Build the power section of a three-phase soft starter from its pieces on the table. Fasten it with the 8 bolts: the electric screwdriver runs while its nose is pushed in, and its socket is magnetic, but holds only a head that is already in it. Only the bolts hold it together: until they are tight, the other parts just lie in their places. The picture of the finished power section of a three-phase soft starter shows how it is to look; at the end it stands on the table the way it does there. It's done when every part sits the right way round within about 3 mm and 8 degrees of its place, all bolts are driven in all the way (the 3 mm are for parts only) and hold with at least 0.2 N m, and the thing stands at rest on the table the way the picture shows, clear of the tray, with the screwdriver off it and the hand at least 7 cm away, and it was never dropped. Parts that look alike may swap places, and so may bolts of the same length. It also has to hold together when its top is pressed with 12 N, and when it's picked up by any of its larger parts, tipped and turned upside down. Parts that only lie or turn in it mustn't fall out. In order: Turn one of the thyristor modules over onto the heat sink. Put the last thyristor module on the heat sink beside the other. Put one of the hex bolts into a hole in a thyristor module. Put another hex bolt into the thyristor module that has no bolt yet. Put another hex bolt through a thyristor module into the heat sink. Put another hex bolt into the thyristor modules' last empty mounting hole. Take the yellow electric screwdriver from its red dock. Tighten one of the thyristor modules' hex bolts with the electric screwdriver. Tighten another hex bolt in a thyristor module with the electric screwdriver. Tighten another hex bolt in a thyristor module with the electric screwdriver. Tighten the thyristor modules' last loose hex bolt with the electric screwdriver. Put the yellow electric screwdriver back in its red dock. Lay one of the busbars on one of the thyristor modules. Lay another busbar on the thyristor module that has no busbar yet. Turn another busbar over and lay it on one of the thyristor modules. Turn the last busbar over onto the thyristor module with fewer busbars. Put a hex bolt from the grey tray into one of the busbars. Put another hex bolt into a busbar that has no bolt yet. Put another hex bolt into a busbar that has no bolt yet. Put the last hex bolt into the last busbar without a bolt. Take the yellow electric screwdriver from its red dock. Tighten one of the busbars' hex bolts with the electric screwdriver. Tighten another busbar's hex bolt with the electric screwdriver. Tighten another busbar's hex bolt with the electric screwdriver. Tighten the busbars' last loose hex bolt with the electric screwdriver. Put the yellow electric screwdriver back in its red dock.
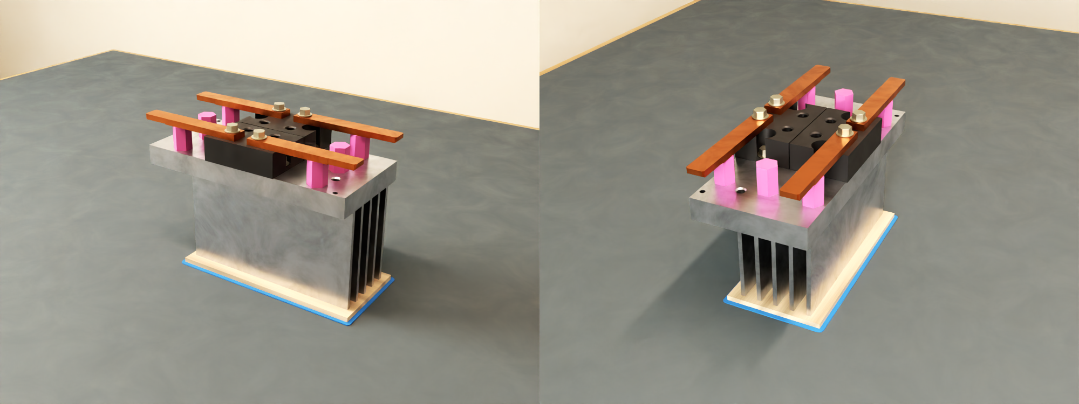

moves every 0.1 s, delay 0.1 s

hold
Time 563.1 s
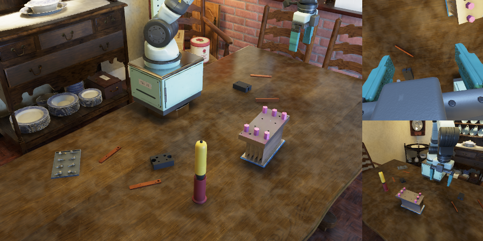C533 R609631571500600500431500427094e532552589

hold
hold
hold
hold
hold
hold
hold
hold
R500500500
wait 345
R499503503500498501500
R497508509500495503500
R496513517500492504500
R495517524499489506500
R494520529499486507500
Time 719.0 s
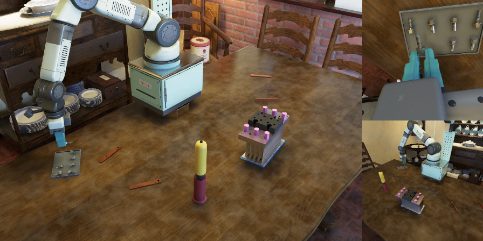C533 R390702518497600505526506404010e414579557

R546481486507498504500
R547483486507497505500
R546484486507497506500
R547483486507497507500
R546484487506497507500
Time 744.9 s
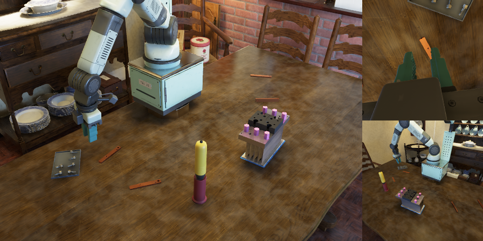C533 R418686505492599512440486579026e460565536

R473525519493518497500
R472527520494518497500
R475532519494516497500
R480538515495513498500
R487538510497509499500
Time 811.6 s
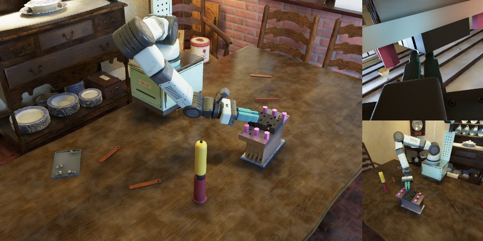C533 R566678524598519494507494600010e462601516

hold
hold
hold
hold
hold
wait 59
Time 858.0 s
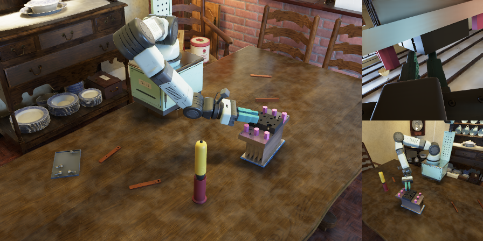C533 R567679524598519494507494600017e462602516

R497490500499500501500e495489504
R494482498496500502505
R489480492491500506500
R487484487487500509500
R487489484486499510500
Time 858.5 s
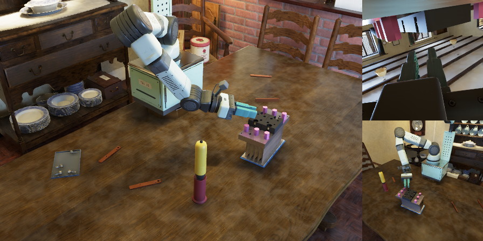C533 R563672522597524492507503600017e461593519

R488493484485498511509
R488495485485498512500
R487495484485498512500
R487495484485497512500e505474516
R488495484485496512505
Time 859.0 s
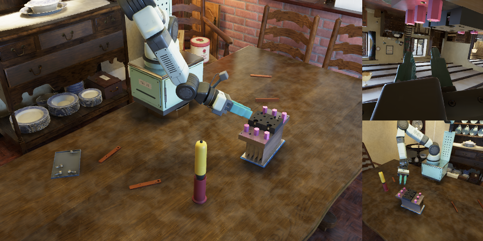C533 R556669513590541487500530595026e464575528

R488495485486496513500
R488495485487495513500
R487495484487494513500
R486494483487494513505
R487494485488494513500
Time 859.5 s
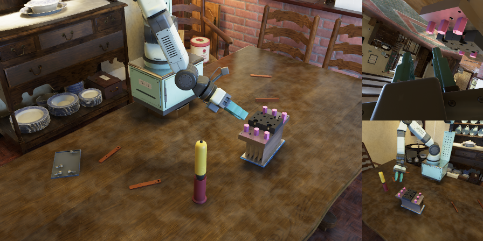C533 R550666505581557483482551584036e468563537

R487494485489493513500
R487495485489492514500
R487494483490492514505
R487494483490491514500
R486494482491491514500
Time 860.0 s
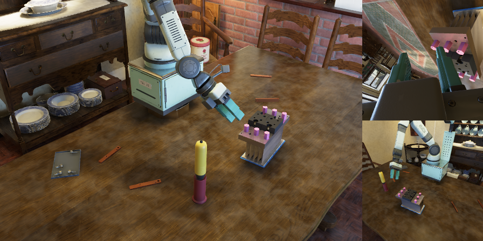C533 R543663497568571480458559568041e471555544

R487494484492490514500
R487494485492489514505
R486494485493489514500
R485494485494489514500
R486493485495488514500
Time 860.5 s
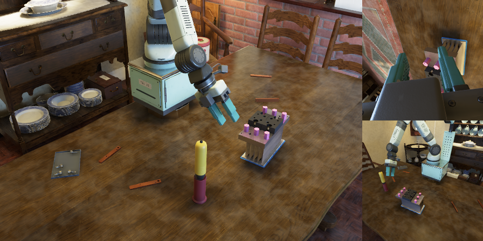C533 R536660489554582480434555551046e481551550

R486494485495488513506
R485494485496487514500
R484494485497486514500
R485493485498486513500
R484493485499486513505
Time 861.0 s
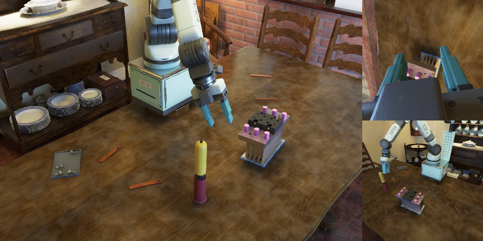C533 R528656481534593484411537527052e490550551

R484493485499486513500
R485493484500486512500
R485493484501486512500
R485493484502485512505
R485493483503485511500
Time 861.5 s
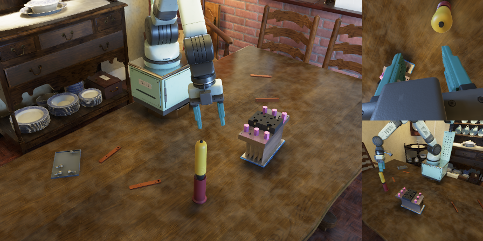C533 R519652473516598491401516502062e495554548

R486495484504485510500
R486500486505485510500
R488506488504487508500
R493515493502493505500
R497517498
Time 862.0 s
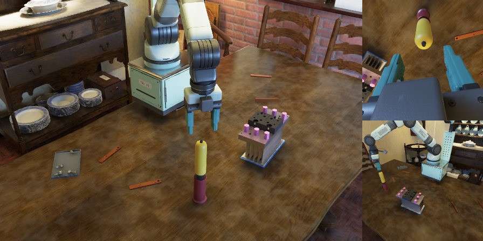C533 R512652465501600500403501477062e497562540

R499511500
hold
hold
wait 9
R500501500
R500508500
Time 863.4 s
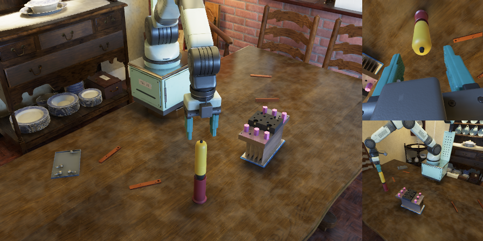C533 R512656465500600500403500477062e498564538

R500517500500500500493
R500526500
R500532500500500500492
R500536499
R500535498
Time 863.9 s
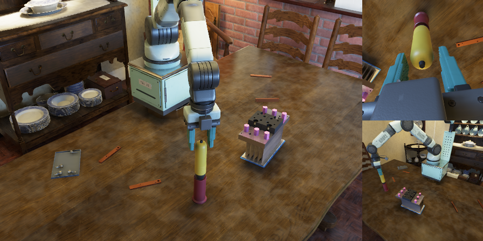C533 R512668465500600500403500477048e499567535

R500530499
R501524500
R501513500
hold
R500500500
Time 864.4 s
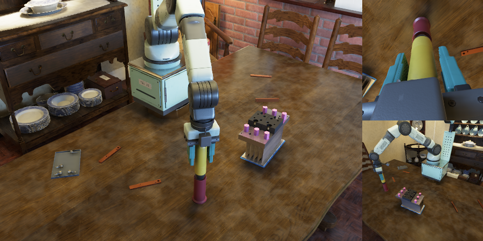C533 R512680464500600500403500477048e500574530

R500500501500500499460
R500500501500500499460
R500500500500500500460
R500500500500500500463
hold
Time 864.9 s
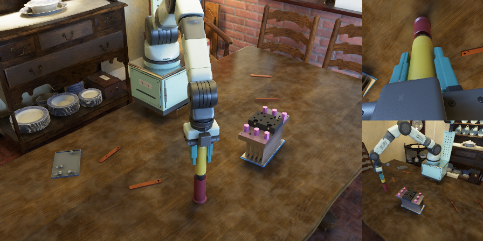C533 R512680465500600500403500477035e500574530

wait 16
R500497500
R500488500
R501475499
R502461498
R501453499
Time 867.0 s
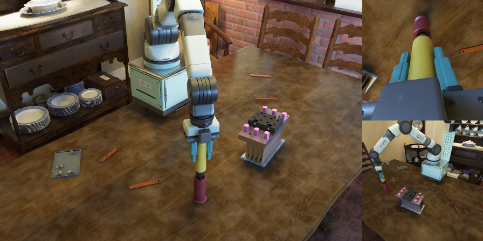C533 R512675465500600500403500477035e499572532

R501447500
R504447504
R512455514
R521468524
R529480532
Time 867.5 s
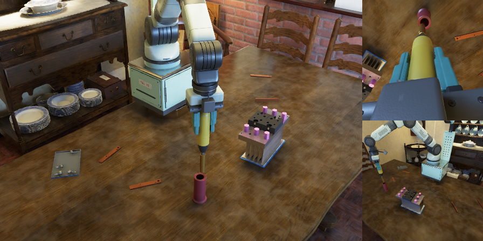C533 R515650467501600500403501477035e498561541

R533487536
R535489539
R534491540
R534491539
R533491539
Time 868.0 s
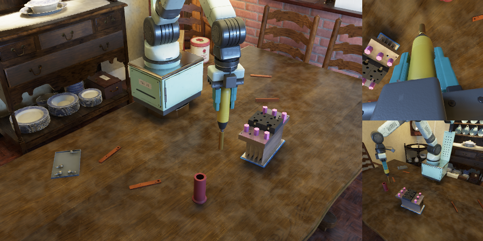C533 R531643486500600500403500477035e503551555

R535489539
R533489538
R535489539
R534490539
R534489539
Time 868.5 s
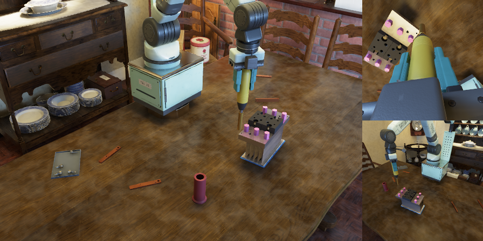C533 R547639504500600500403500477035e507545567

R532492538
R527500532
R519509523
R511516512
R504516504
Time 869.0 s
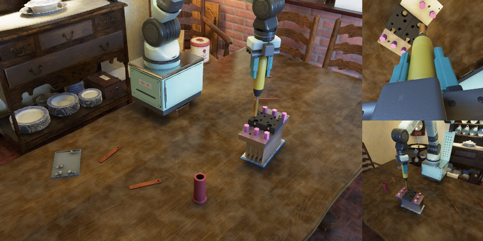C533 R564638524500600500403500477035e511544575

R500509500
hold
hold
hold
hold
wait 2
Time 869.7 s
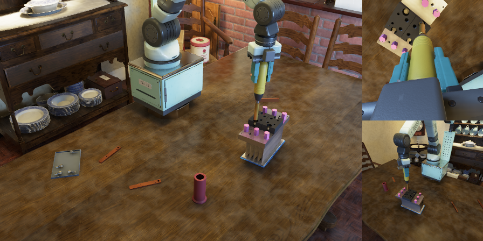C533 R565642525500600500403500477035e512545574

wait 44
R501500499
R501502498
R501503498
R500503499
R500503500
R500503500
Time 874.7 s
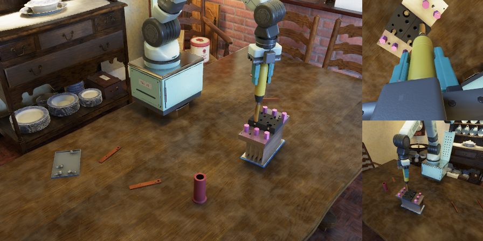C533 R565644524500600500403500477035e513545573

R500502500
R500502500
R500501500
R500501500
R500501500
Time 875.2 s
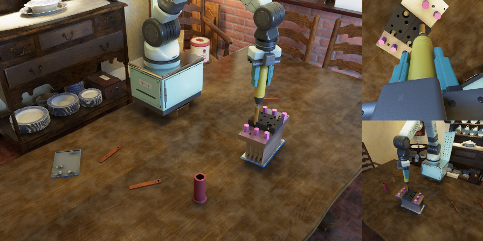C533 R565646524500600500403500477035e514546573

R500502500
R500503500
R500504501
hold
R500504500
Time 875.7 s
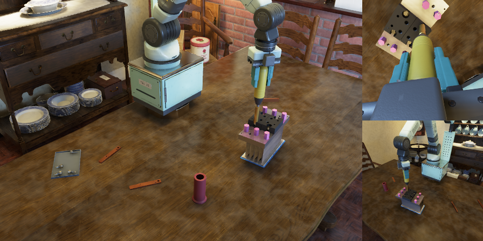C533 R565646524500600500403500477035e514546572

hold
R501505499
R500505500500500499500
R500505501
R500505500
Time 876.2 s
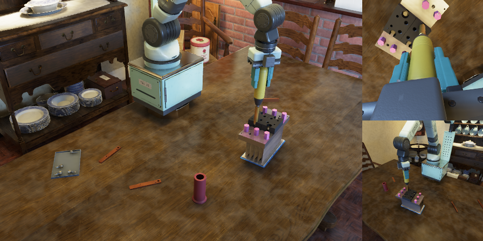C533 R565647524500600501403500477035e514546572

hold
R500505500
R501506500
hold
R501506500
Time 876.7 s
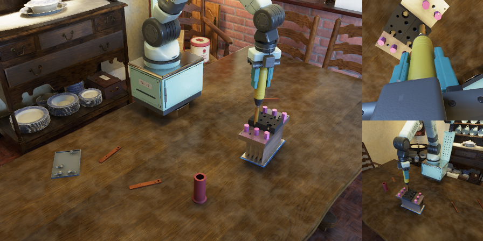C533 R565647524500600501403500477035e514546572

hold
R501506500
hold
R501506500
hold
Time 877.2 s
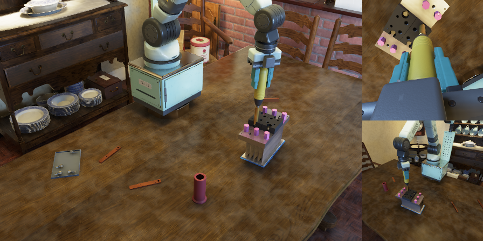C533 R565647524500600501403500477035e515547572

R500506500
R501506500
R501506500
R501507501
hold
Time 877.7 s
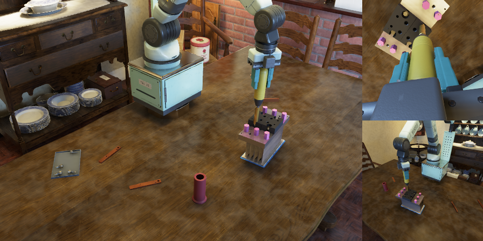C533 R565648524500600501403500477035e515547572

hold
R500507500
hold
R500507500
hold
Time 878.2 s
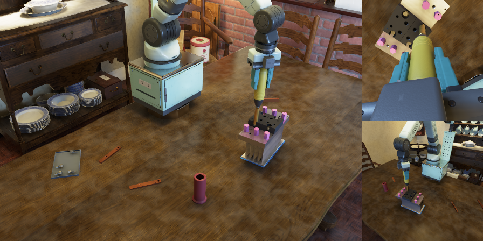C533 R565648524500600501403500477035e515547572

R501507500
hold
hold
R500507501
hold
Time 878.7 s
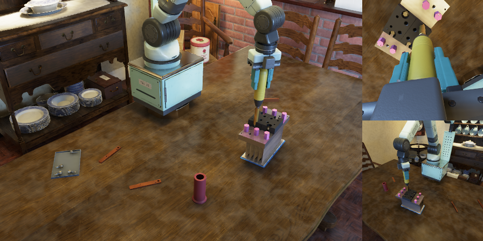C533 R565648524500600501403500477035e515547571

hold
hold
R501503500
hold
hold
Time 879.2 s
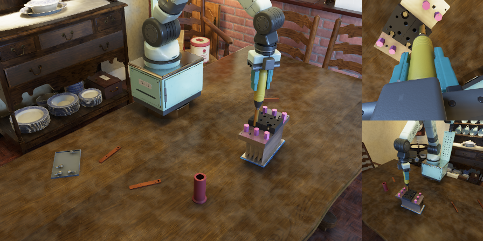C533 R565649524500600501403500477035e515547571

hold
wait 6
R501500500
R501494500
R501487500
R501481500
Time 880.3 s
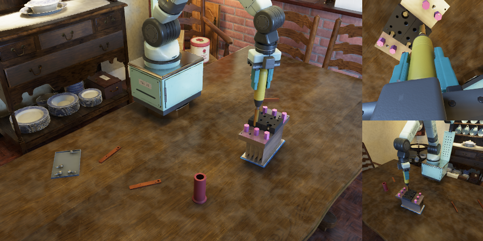C533 R565648524500600500403500477035e515547572

R504478497
R510482493
R517488488
R521494485500500501500
R521500485
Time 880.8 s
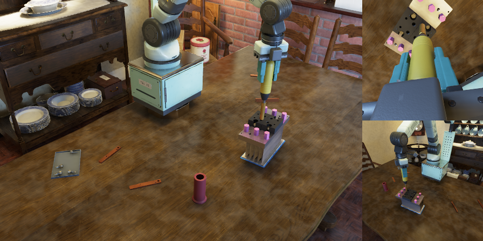C533 R569640521501600501403501477035e515547572

R515505488
R509507493
R503504497
hold
hold
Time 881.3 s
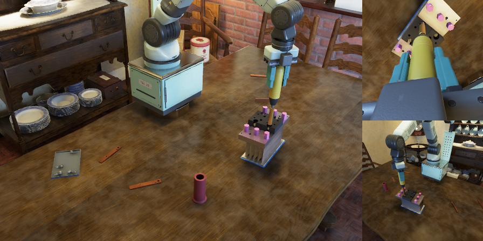C533 R576642516500600500403500477035e521552567

R500499500
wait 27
R500499500
R500501501
R500502501
R500503501
R499503500
R499503500
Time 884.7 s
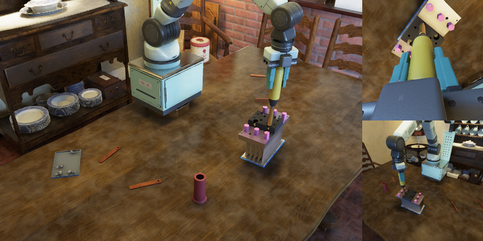C533 R576644517500600500403500477035e521552567

R500502500
R500502500
R500502500
R500501500
R500501500
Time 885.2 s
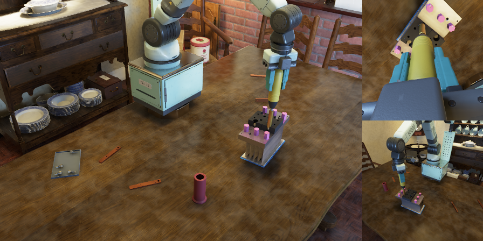C533 R576645516500600500403500477035e521553567

R500501501
R500502501
hold
R500503500
R500504500
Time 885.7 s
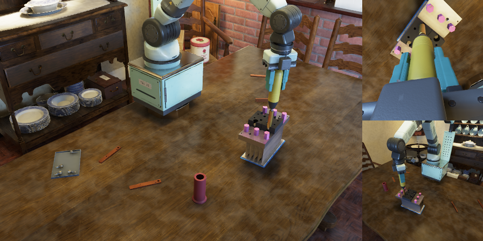C533 R576646517500600500403500477035e521553567

R500505500
R500505501
hold
R500503500
hold
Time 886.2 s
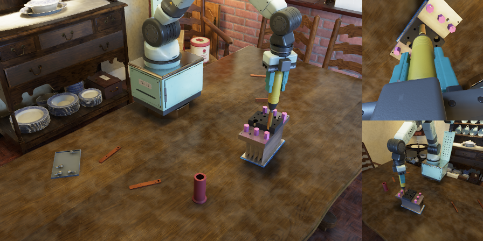C533 R576647517500600500403500477035e522553567

R500503500
hold
R500503500
hold
R500503500
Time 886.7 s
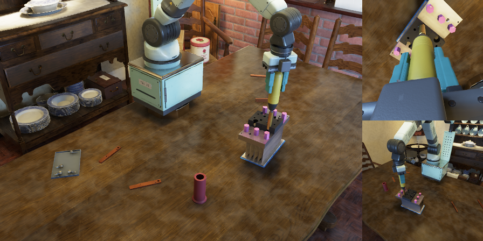C533 R576647516500600500403500477035e522553566

hold
R500504501
hold
hold
R500504500
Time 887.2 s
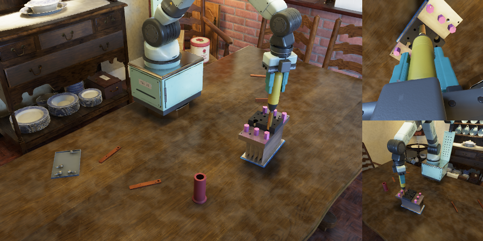C533 R576648517500600500403500477035e522553566

hold
hold
hold
hold
hold
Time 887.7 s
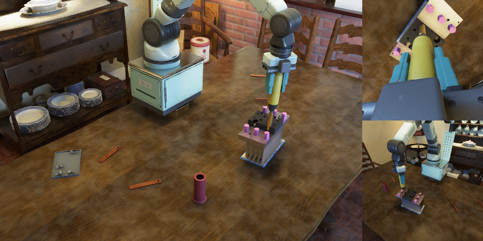C533 R576648516500600500403500477035e522553566

hold
R500504500
hold
hold
hold
